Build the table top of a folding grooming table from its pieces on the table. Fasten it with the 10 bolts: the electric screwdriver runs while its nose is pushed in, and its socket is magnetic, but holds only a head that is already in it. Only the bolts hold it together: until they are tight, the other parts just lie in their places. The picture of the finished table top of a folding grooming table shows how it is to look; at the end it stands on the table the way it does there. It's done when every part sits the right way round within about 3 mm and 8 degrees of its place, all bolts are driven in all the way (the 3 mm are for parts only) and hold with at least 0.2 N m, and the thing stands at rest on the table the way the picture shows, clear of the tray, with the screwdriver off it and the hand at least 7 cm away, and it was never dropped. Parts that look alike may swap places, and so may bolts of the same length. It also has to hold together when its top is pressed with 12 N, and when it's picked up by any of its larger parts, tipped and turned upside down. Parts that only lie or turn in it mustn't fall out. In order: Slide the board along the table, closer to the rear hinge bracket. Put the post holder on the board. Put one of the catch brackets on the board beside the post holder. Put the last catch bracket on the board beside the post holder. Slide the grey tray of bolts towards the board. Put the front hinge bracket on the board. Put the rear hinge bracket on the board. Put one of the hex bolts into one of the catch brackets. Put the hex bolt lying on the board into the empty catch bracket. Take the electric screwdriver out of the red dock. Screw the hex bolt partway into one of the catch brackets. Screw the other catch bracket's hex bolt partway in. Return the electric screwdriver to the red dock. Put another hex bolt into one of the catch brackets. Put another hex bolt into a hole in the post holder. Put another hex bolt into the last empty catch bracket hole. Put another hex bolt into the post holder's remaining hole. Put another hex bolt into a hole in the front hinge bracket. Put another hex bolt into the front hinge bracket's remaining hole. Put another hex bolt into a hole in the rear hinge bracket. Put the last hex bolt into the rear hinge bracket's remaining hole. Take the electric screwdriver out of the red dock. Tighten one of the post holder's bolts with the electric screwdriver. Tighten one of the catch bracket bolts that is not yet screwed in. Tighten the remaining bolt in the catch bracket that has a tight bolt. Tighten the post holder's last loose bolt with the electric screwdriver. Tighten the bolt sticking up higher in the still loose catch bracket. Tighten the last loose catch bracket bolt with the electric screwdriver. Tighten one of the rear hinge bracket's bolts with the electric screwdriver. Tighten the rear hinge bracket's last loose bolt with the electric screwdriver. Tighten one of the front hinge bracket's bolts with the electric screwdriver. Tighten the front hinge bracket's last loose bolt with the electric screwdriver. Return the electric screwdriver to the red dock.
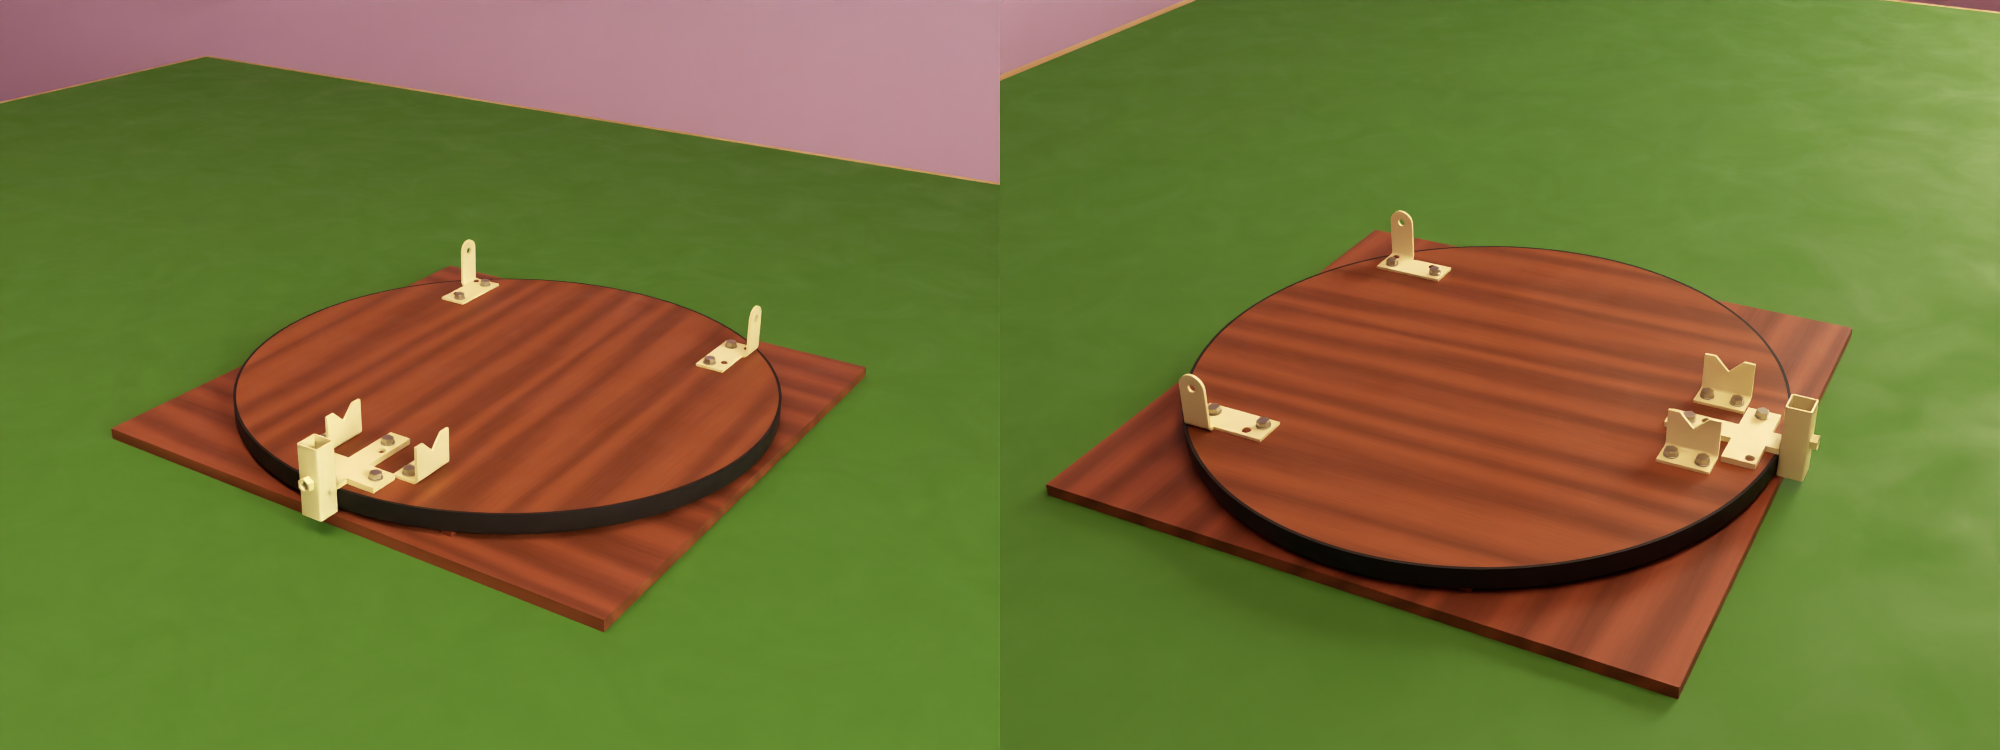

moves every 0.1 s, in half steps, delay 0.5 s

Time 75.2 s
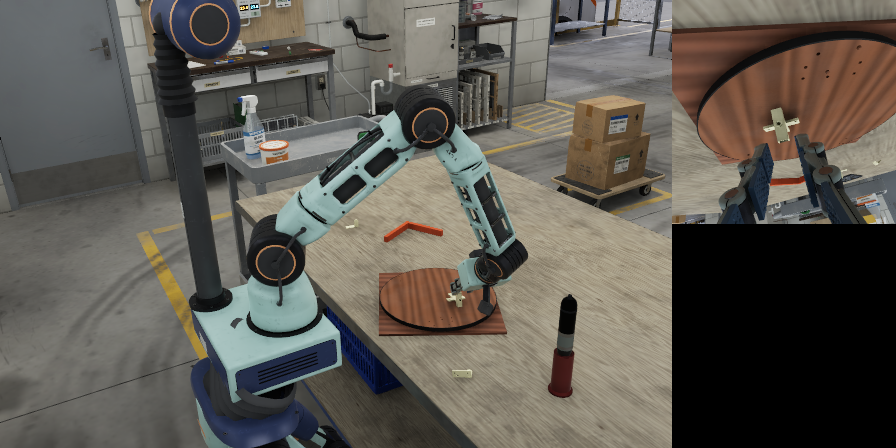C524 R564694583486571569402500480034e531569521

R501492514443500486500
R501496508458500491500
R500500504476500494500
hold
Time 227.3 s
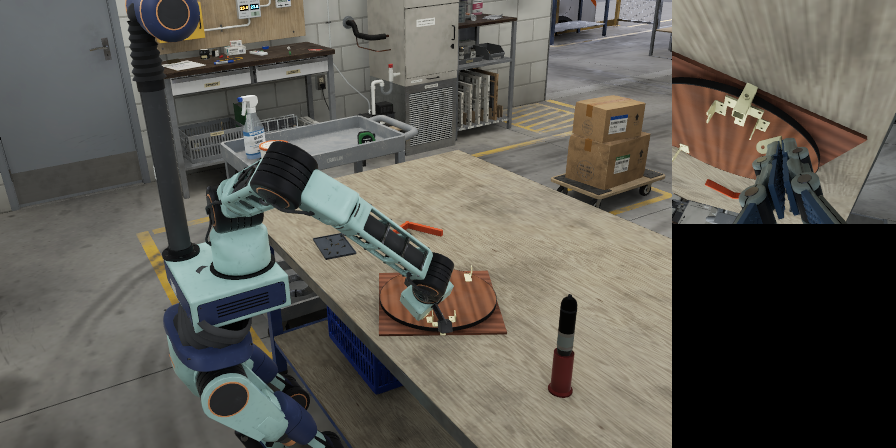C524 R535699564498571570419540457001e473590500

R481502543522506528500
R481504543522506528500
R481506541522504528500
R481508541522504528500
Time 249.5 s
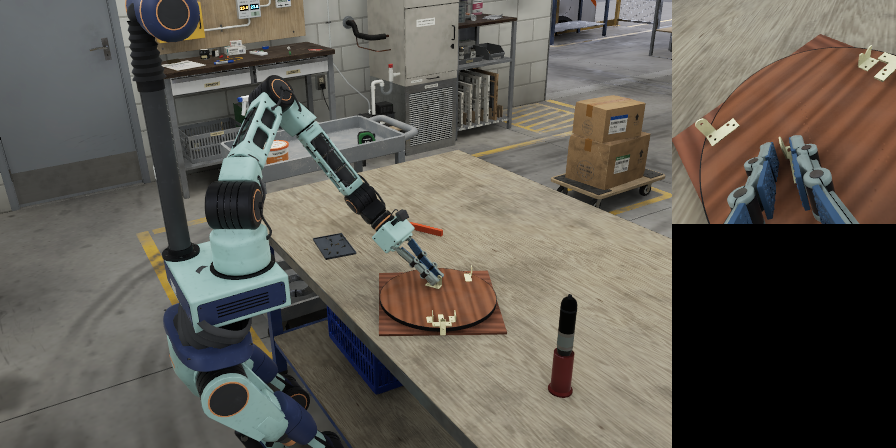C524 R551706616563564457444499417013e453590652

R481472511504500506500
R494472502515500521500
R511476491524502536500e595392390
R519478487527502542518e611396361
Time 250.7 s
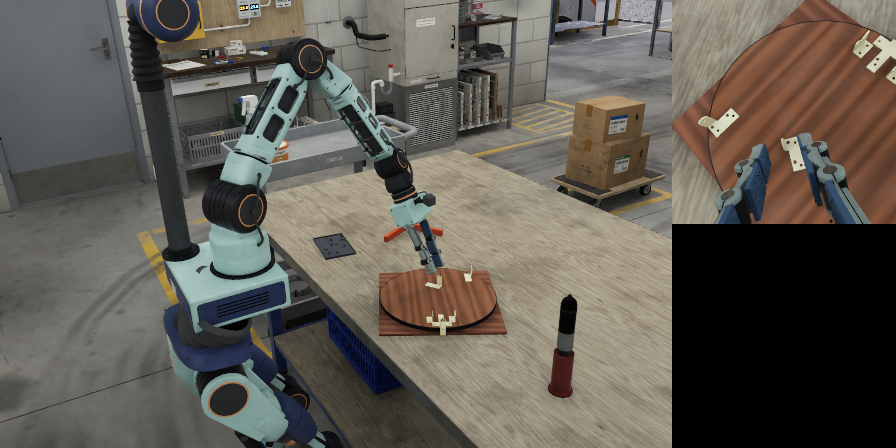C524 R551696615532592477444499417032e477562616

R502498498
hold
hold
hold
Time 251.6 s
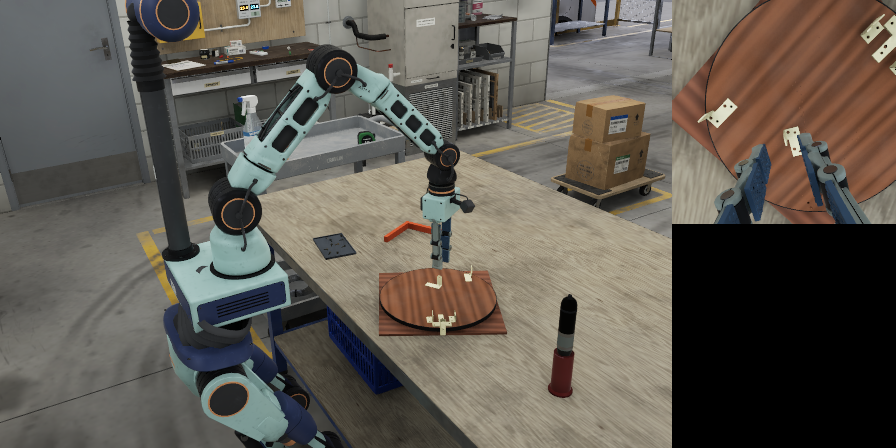C524 R555692613500600500445500416032e494562590

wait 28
R500500500500500500484
R500512500
R500532498
R500544498500502500500
R500546500
R500538502
R500528500
R502516500
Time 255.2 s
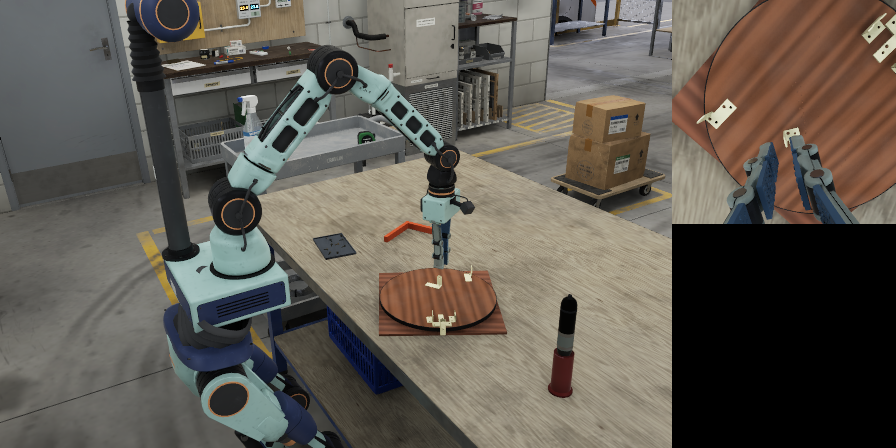C524 R555693613500600500445500417016e494563590

R500506500
hold
R500500500500500500484
hold
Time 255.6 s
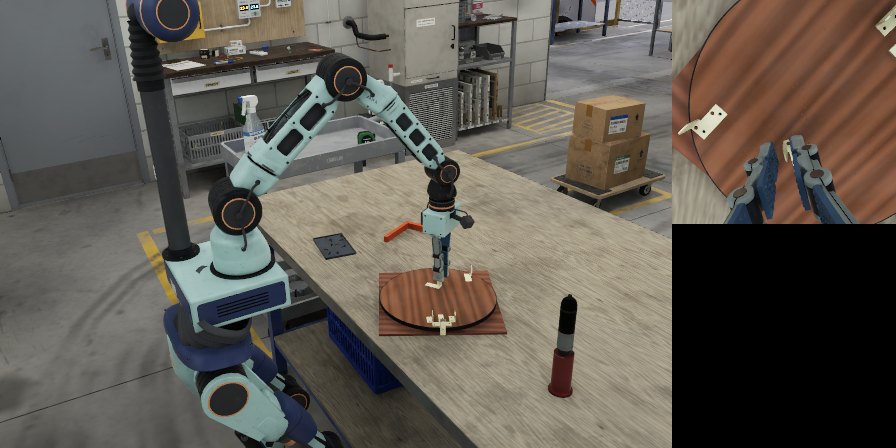C524 R555702613500600500444500417016e498567592

hold
hold
hold
hold
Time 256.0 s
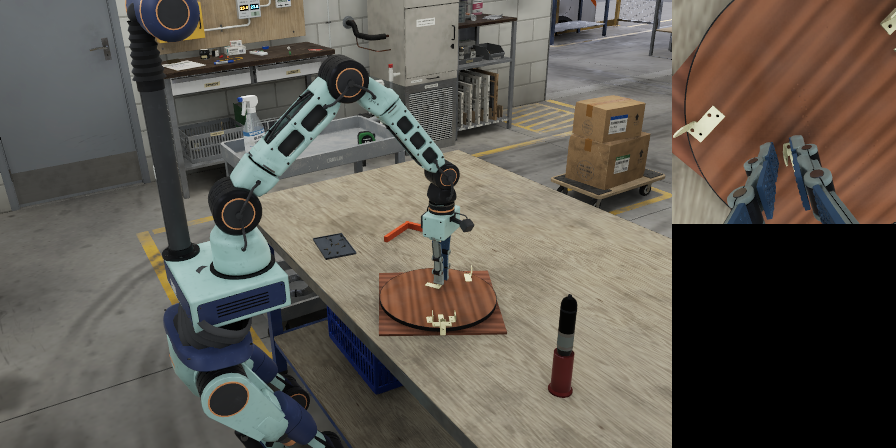C524 R555704613500600500444500417015e500568592

hold
hold
hold
hold
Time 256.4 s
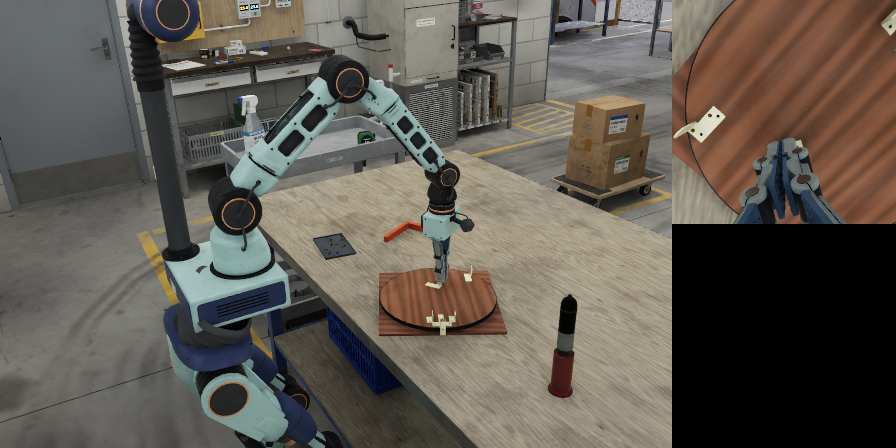C524 R555704613500600500444500417000e500568592

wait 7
R500498500
R498492500500496500500
R496484502500492500500
R494482506500482500500
R489486509500472500500
R487490509500466500500
R485490509500464500500
R485492511500464500500
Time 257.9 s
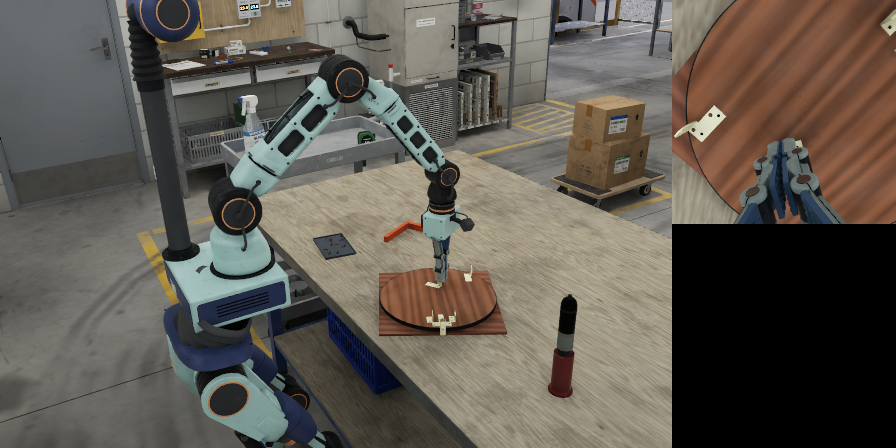C524 R555703613500600500445500416000e499568592

R485496511500466500500
R487496511500464500500
R487496511500464500500
R485496509500464502500
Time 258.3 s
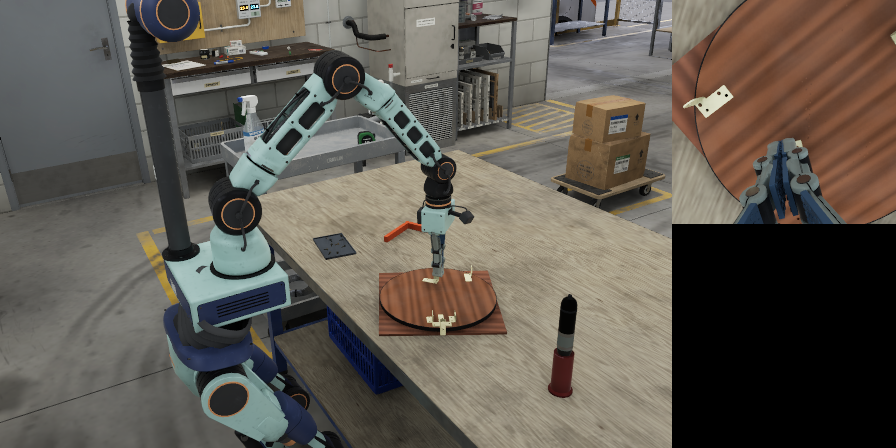C524 R553700615500600500462500408000e497566591

R485498509500464502500
R487498511500464500500
R485498511500464500500
R485496511500464500500
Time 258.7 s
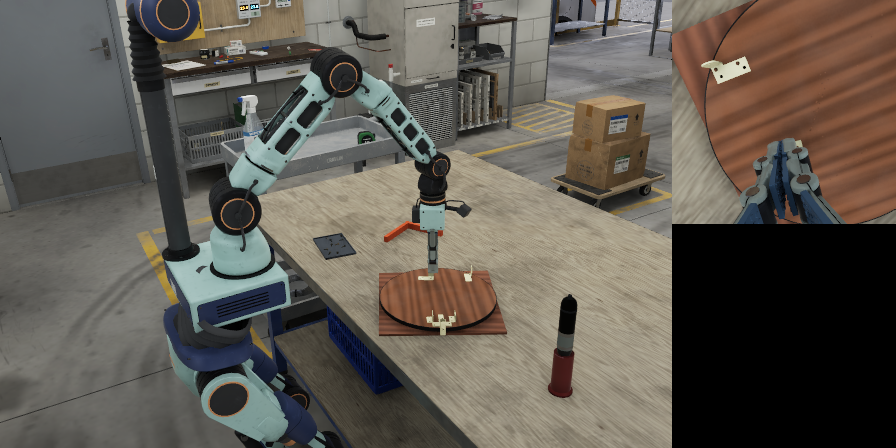C524 R550699617501600500488500401000e496564589

R485498511500464500500
R485498511500462500500
R485498511500464500500
R485498511500464500500
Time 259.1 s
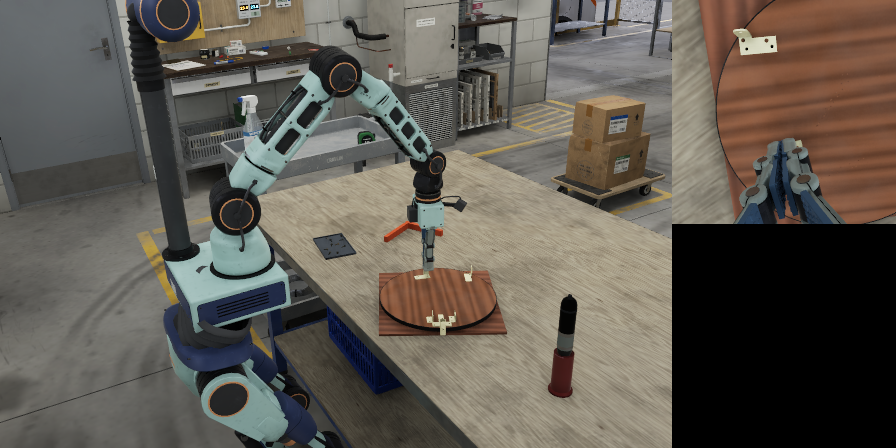C524 R547698619500600500515500401000e495563588

R485498511500464500500
R485498511500464500500
R487498511500464500500
R487500509500464500500
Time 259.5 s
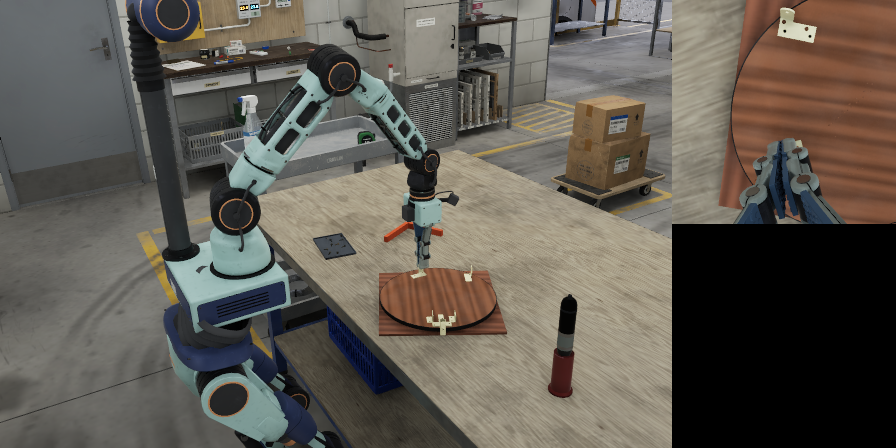C524 R544697621500600500542500409000e495563587

R485500509500464500500
R485498511500464500500
R485498513500464500500
R487498511500464500500
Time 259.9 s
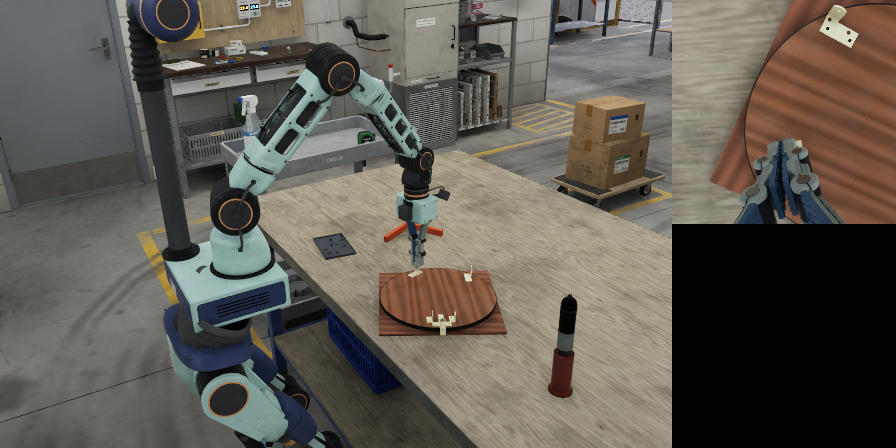C524 R541697623501600500565500424000e494562586

R487498509500464500500
R485498509500464502500
R483498511500462502500
R485498511500466500500
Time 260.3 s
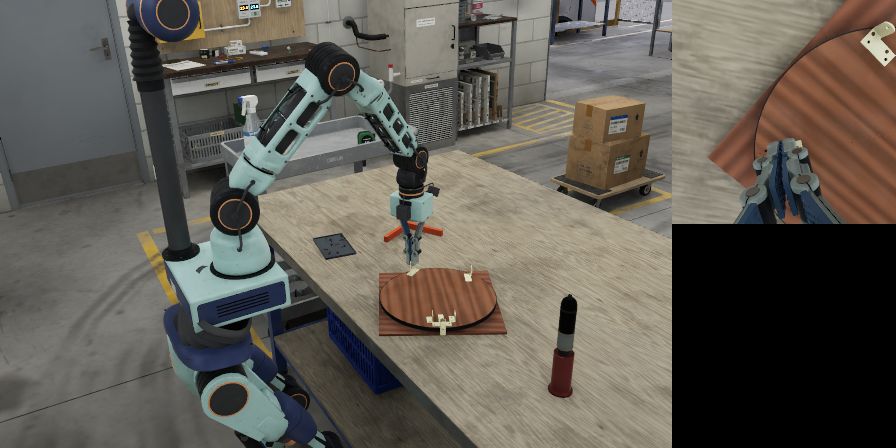C524 R538697625501600500583500444000e494562585

R487498509500470500500
R492498505500476500500
R496500504500486500500
R498500502500494500500
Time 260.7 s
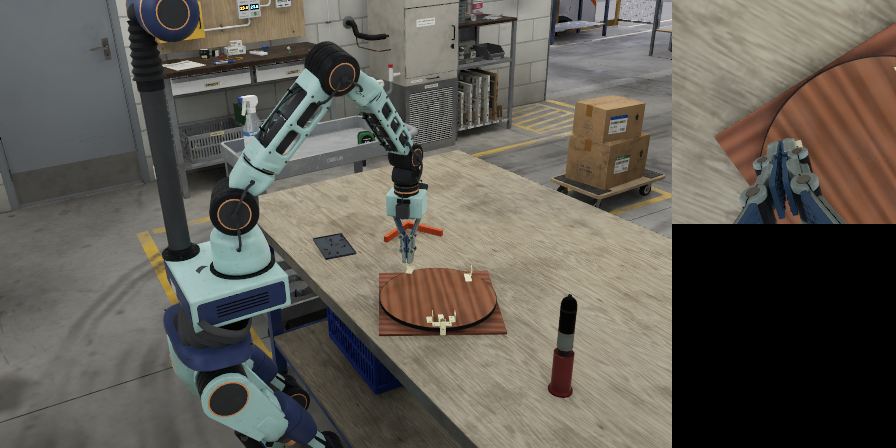C524 R535696628500600500595500469000e494561584

hold
hold
hold
hold
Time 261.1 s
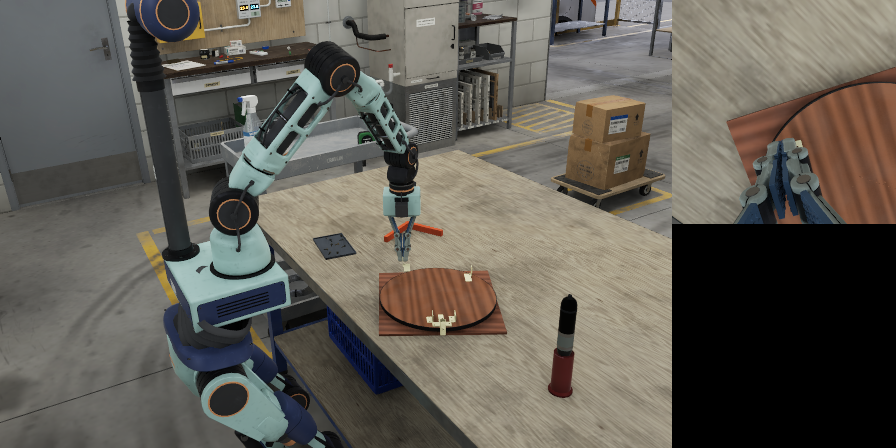C524 R533696630500600500600500491000e494561583

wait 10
R498502500
R494506498
R490512495
R482522493
R481528491
R488526495
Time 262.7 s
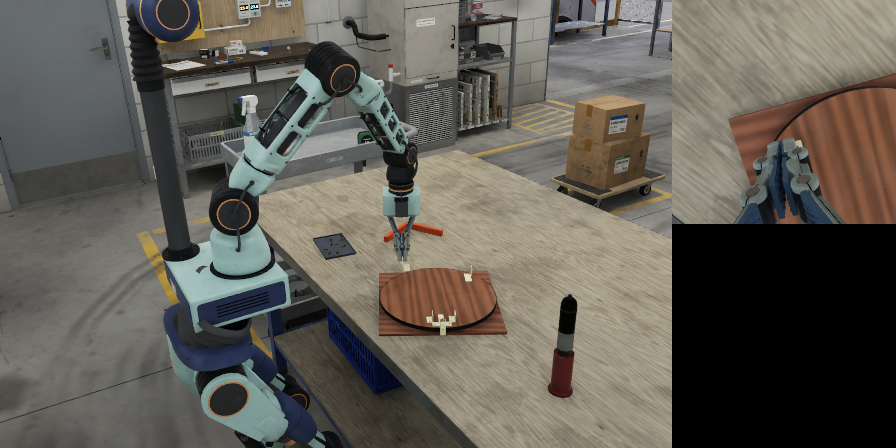C524 R532696630500600500600500494000e494561583

R496522498e512510501
R500516500
R500510500
R500506500
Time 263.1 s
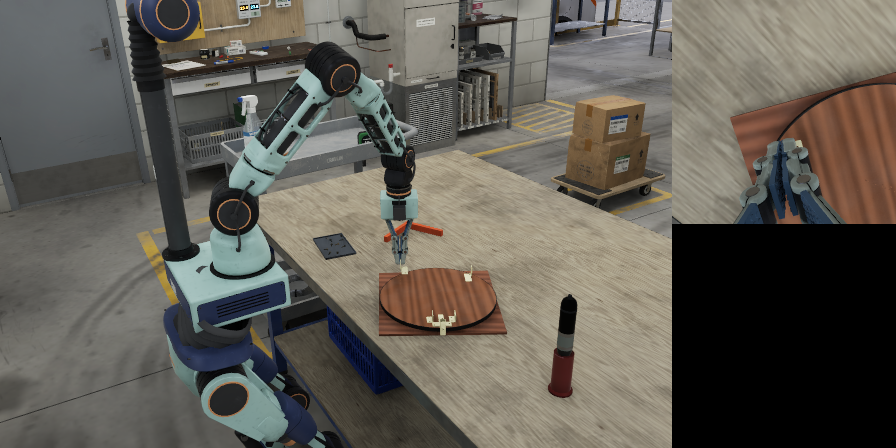C524 R530699629500600500600500494000e494562584

hold
R500504500500500500500
hold
hold
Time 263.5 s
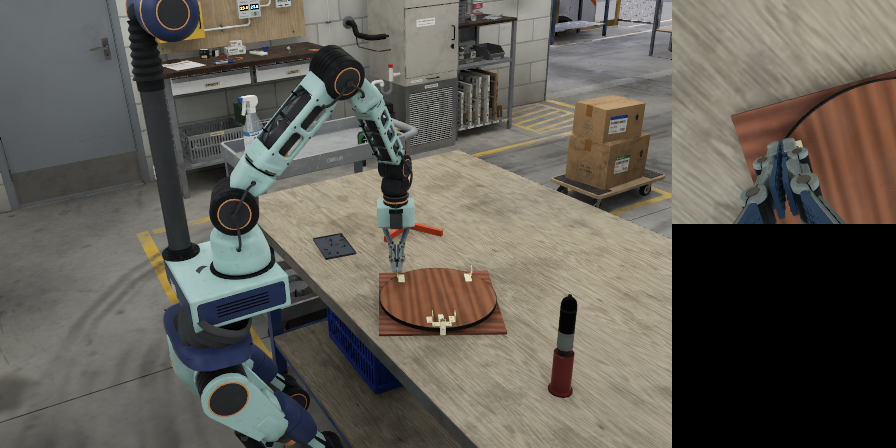C524 R529704628500600500600500494000e497564585

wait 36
R500504498500500500514
R500504498500500500503
hold
R500494502
R498484502
R498466504
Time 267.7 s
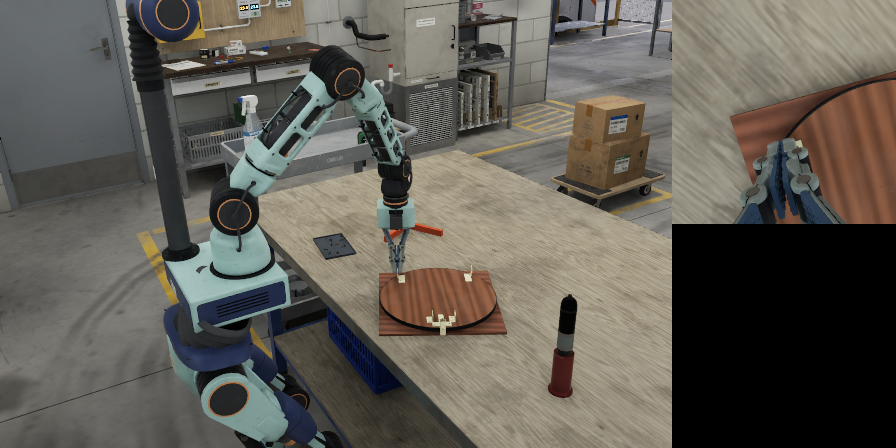C524 R529704628501600500600499494000e497564585

R495452510500498500506
R478462533500490500500
R460484560500484500500
R449502577500480500500
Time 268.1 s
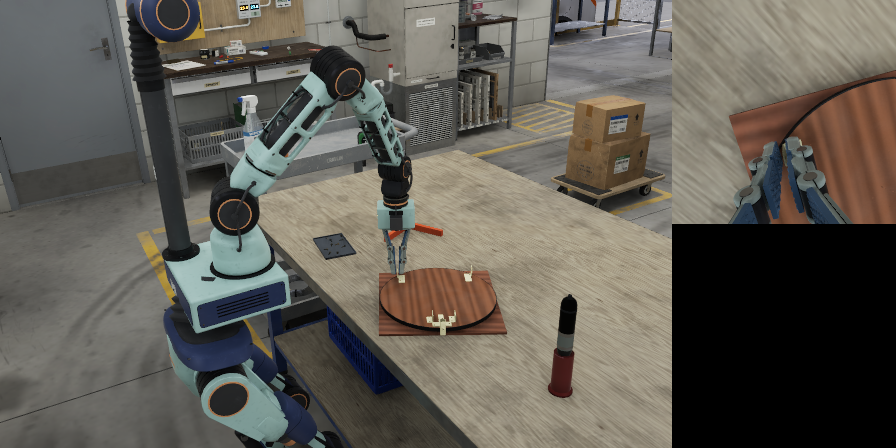C524 R529704628500600500600500494008e497564585

R447508581500478500500
R445508579500480500500
R443508580500480502500
R445508579500480500500
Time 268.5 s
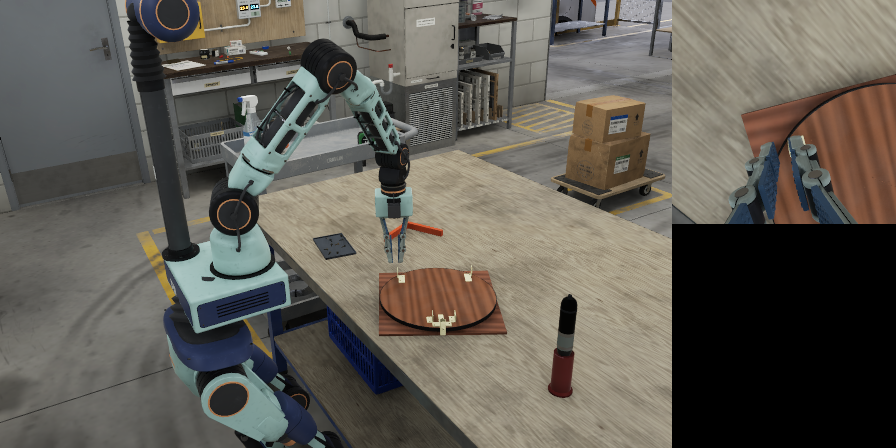C524 R527696631501600500600499497014e492560584

R445510581502478500500
R445508581502478500500e501524546
R447508581500480500500
R446508583500480500500
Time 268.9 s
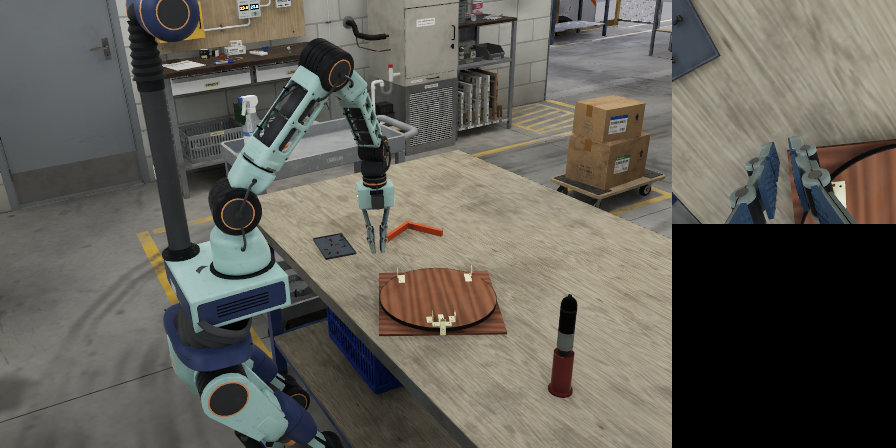C524 R515697648501600500599499512014e491561594

R447508581502478500500
R445508579502478500500
R447510577502480500500
R449510575502480500500
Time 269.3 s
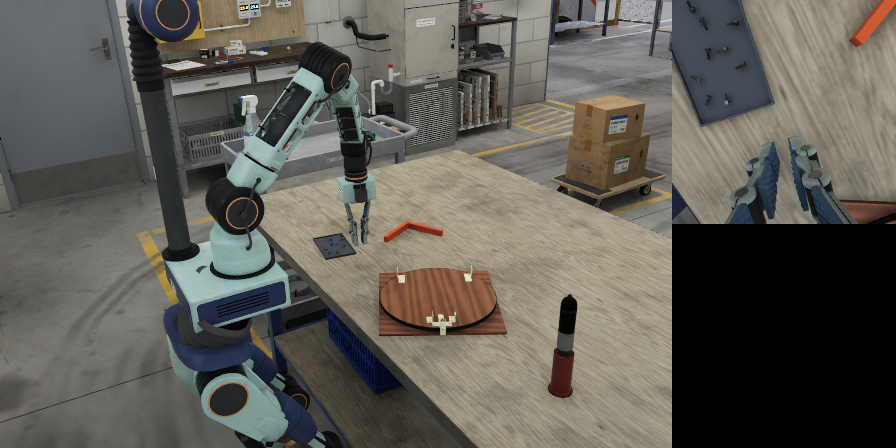C524 R504699665501600500596499528014e490565605

R449510573500480500500
R460506556500486500500
R473504538502492500500
R489500519502496500500
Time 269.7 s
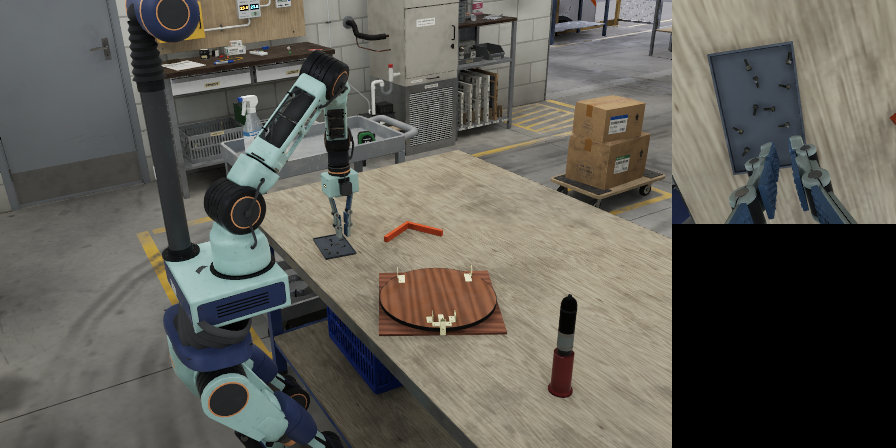C524 R492700683500600500590500543014e488572618

hold
hold
R500500500
hold
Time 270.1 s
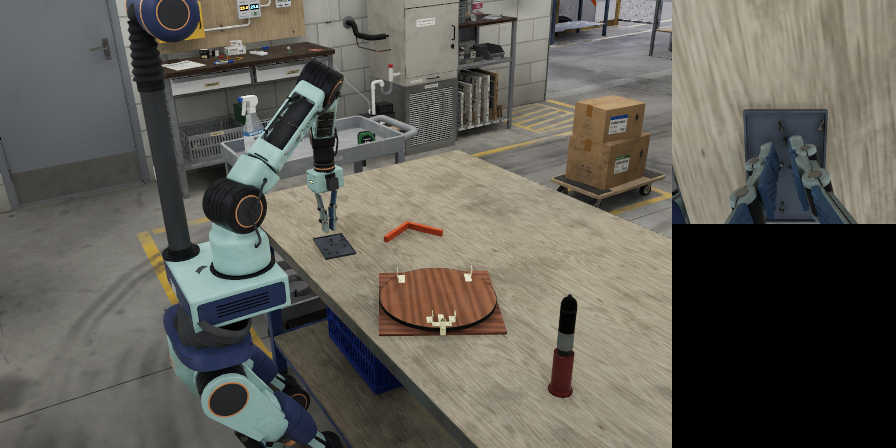C524 R482702698500600499584500554014e485579629

hold
hold
hold
hold
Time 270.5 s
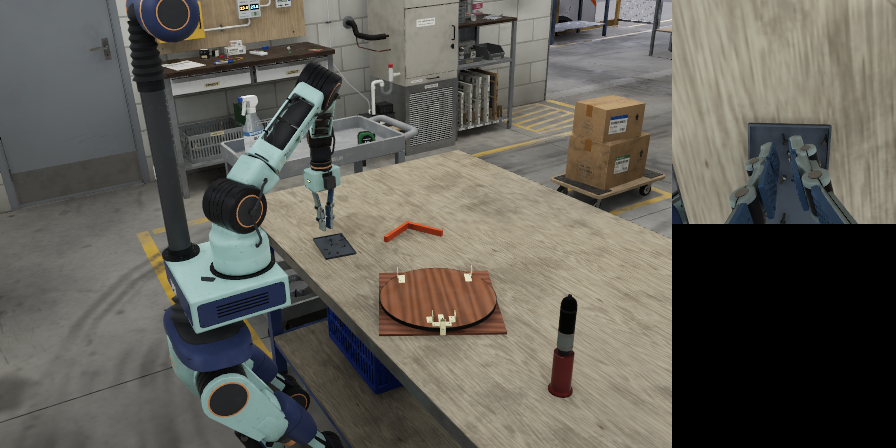C524 R480702700500600500583500556014e484580630

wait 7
R500500500500500500503
R500506498500500500503
R502514496500500500495
R504524494
R504534494
R504534494
R502526496
R502514498
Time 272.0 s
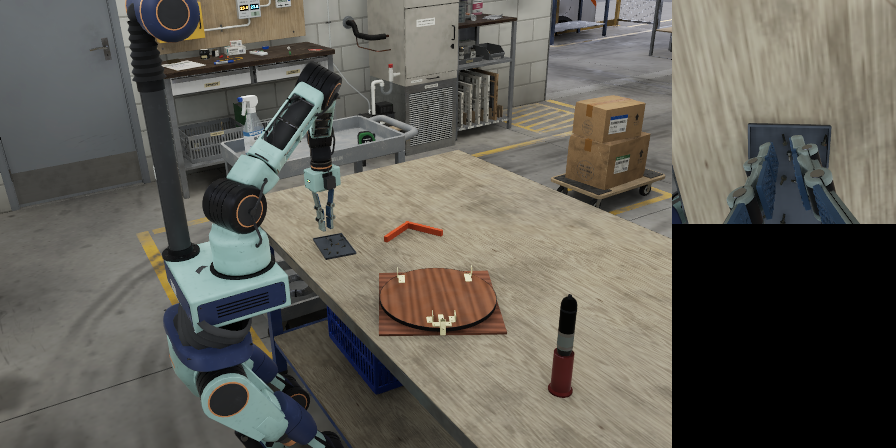C524 R480703700500600500583500556017e485580630

R500508500
R500504502
hold
hold
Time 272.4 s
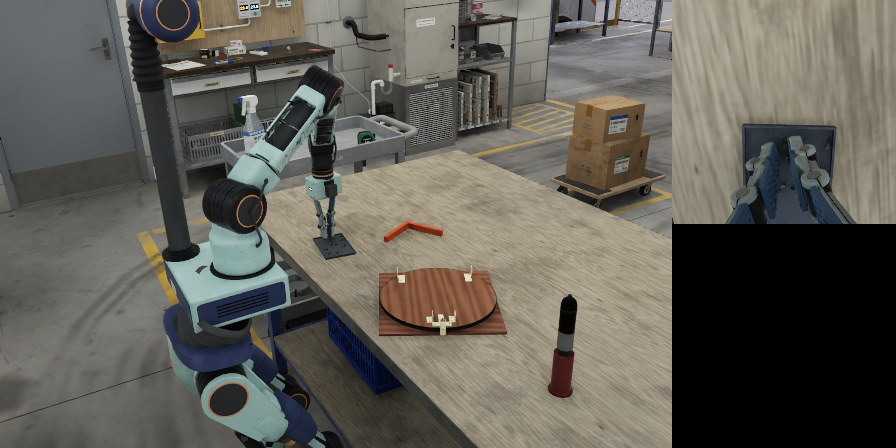C524 R481709699500600500583500556012e486583632

hold
hold
hold
hold
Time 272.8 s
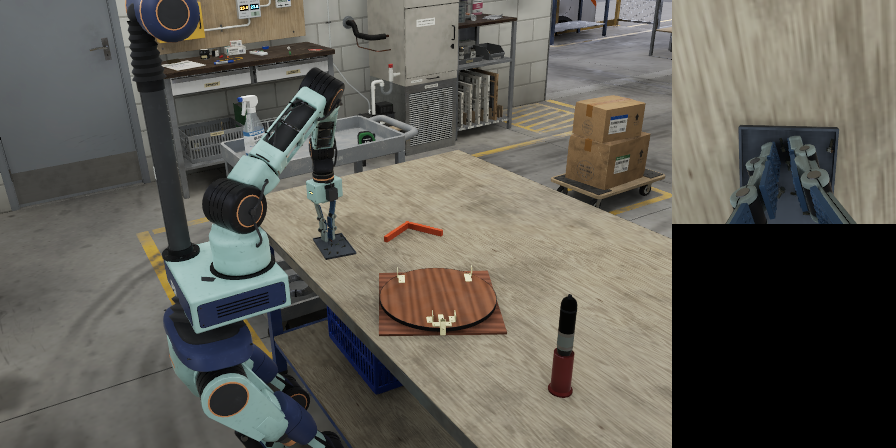C524 R481711699500600500583500556012e486584632

hold
hold
R500502500500500500494
R500502500500500500494
R500502500500500500494
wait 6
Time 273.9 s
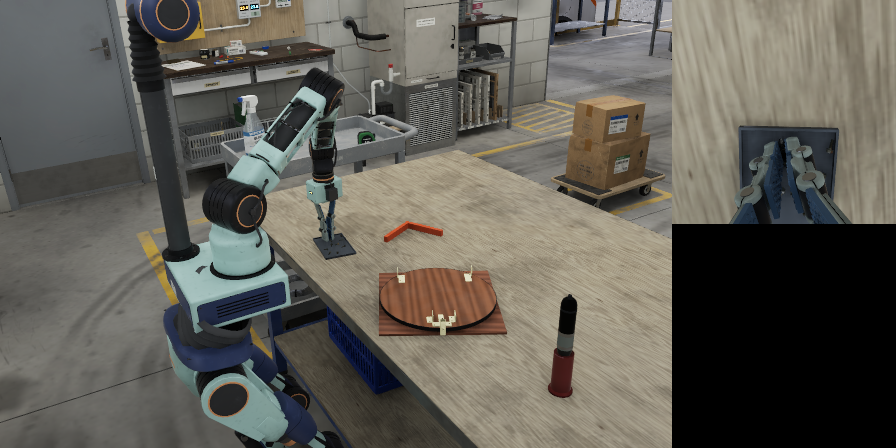C524 R481711699500600500583500556006e486584632

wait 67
R500494500
R500482500
R500462500
R504446496500504500500
R520448477500526500500
R537460454500554500500e503456456
R548478439500570500500
R552488433500576502500
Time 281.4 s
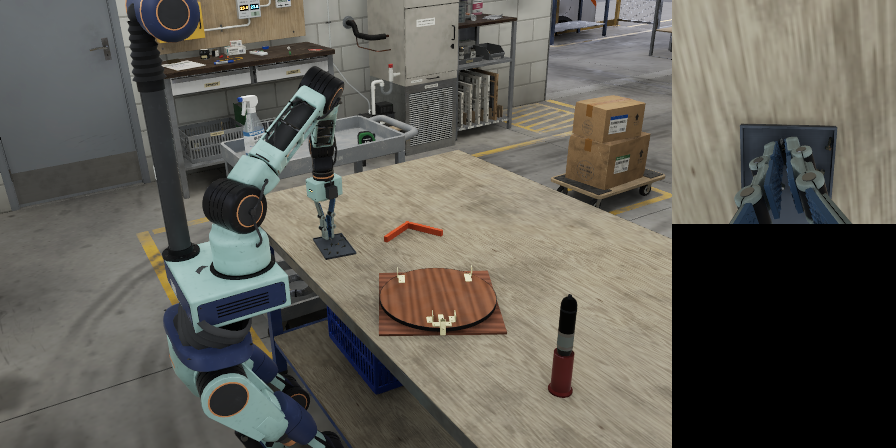C524 R481709699500600500583500556006e486583632

R553492431500580502500
R555492431500580500500
R554492433498578500500
R554494433498578500500
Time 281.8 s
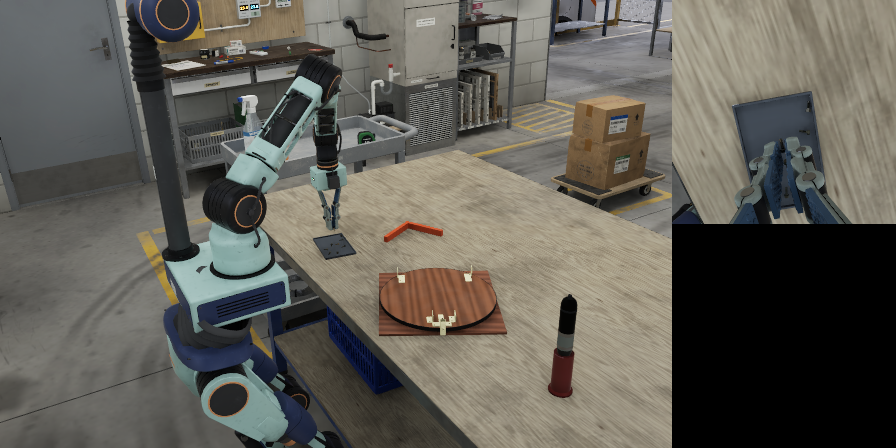C524 R486699692501600501595499532006e485574625

R554496433498578500500
R555498431500578500500
R555498431500578500500
R555498431498578500500
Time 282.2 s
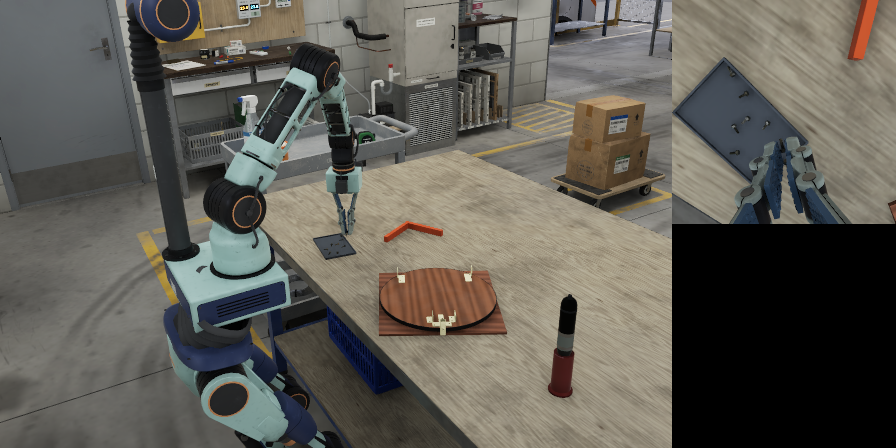C524 R498697677501600501596500473006e484566616

R553500431498578500500
R552504433500578500500
R554504433500578500500
R555506431498578500500
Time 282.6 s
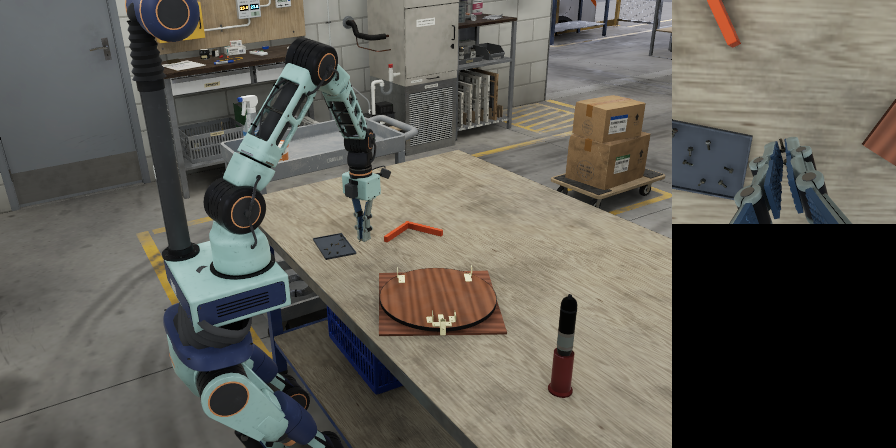C524 R509696663501600501564500423006e483562610

R555508431498578500500
R555508429500578498500e517504483
R555508431500578498500
R555508431500578500500
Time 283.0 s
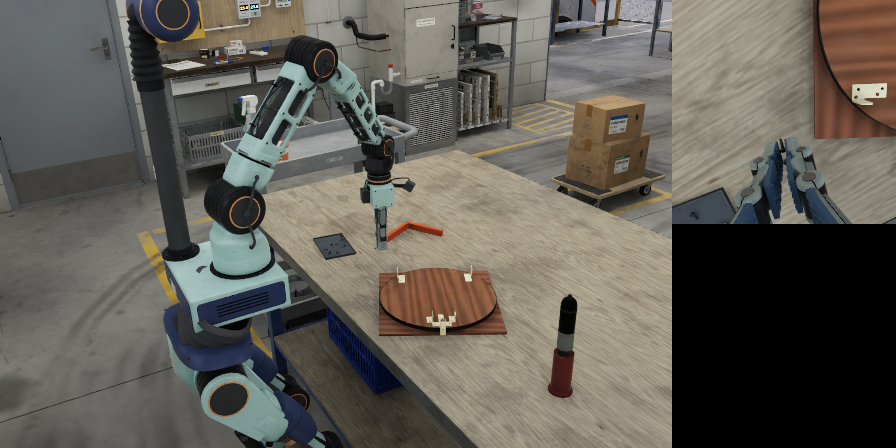C524 R521696648500600500510500400006e483559605

R555510431500578500500
R555514429500578500500
R544522441498566498500
R533530456498550498500
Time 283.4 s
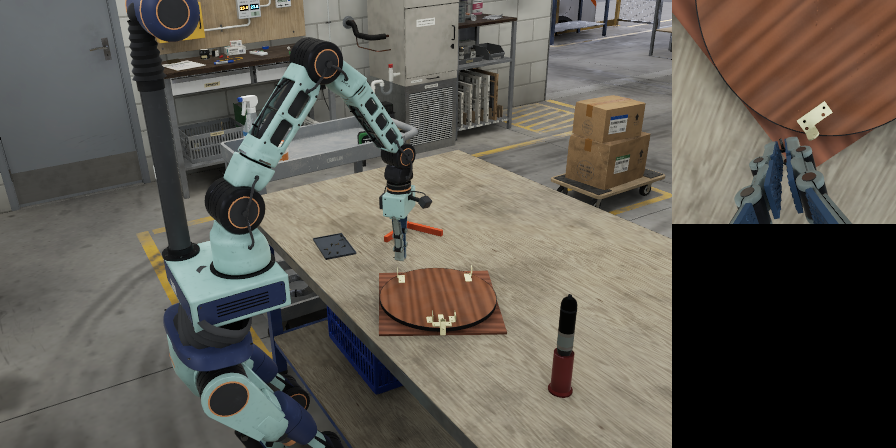C524 R532698633500600500452500412006e485560602

R518532475500530500500
R509526491500512500500
R502518498
R498510502
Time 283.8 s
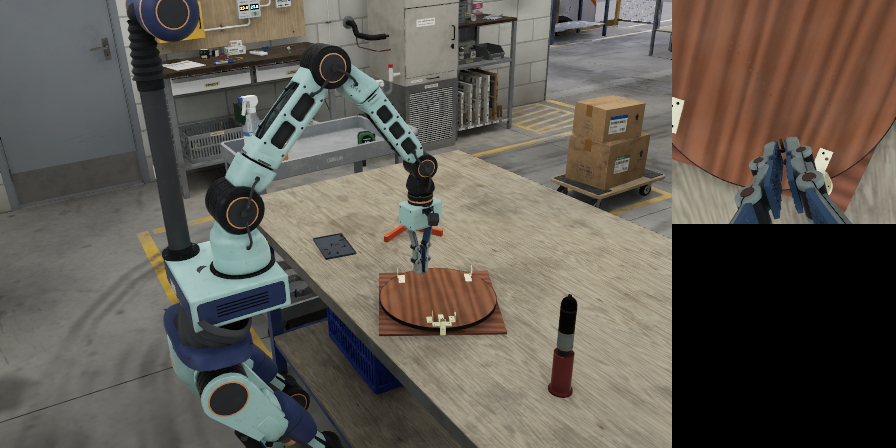C524 R544701619500600500412500453006e490562600

R498504500
R498502500500500500507
hold
R500502500
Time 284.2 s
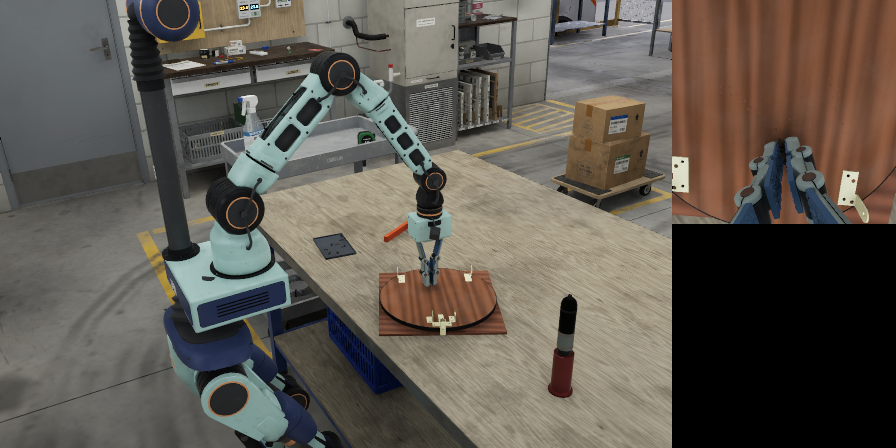C524 R548707614500600500404500470006e495567600

hold
hold
hold
hold
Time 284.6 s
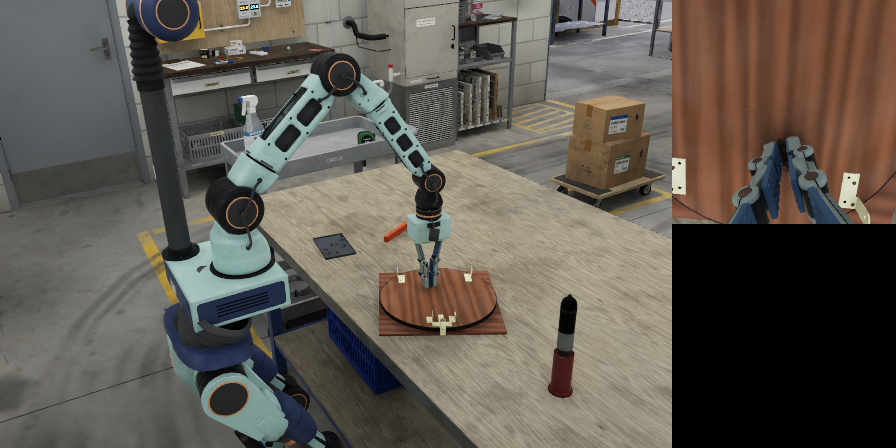C524 R548707614500600500404500470014e495567601

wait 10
R500498500496500498500
R500490500488500497500
R498486500468500492500e468504564
R500484500447500484500
R500486502435500482500
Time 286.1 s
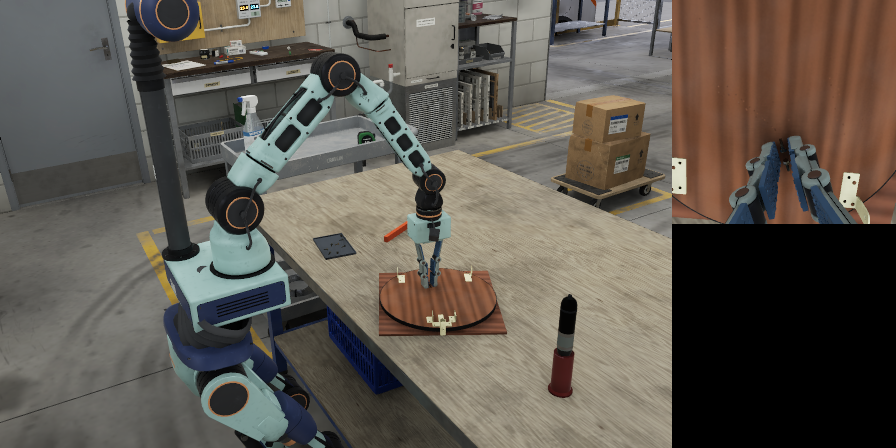C524 R548707614500600500404500470013e495567601

R502488502437500480500
R502492500451500483500e454562597
R502494500467500488500
R502496498482500495500
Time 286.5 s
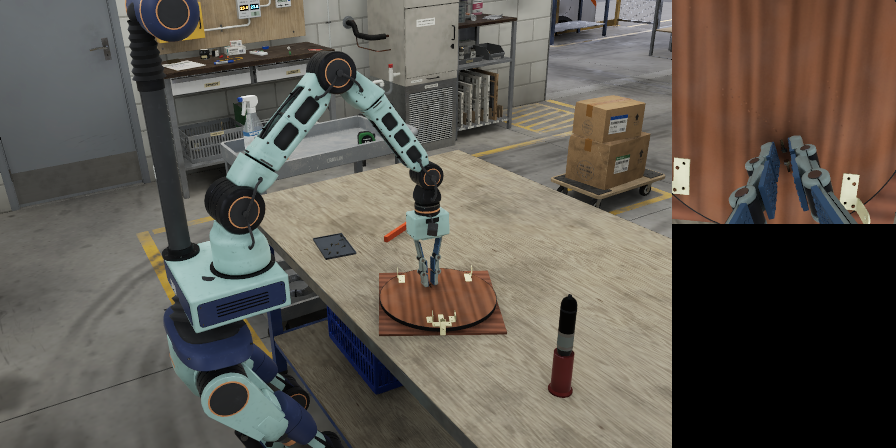C524 R548706614503599489404499471014e492567607

R500500500494500498500
hold
hold
hold
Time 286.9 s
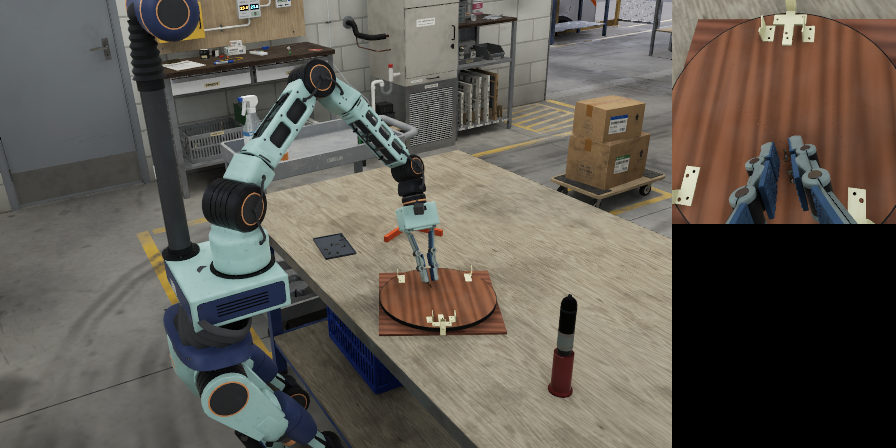C524 R548703614514585450404499471014e480578633

hold
hold
hold
hold
